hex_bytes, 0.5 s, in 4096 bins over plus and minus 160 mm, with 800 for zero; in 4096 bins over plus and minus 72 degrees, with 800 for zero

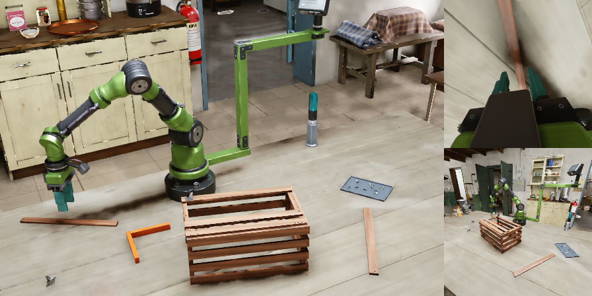R -514 908 1433, 1 100 0, 12 0 99, 42. Camera 981, -2 46 89, 100 4 0

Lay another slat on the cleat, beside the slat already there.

81D7DBA658008008008E3
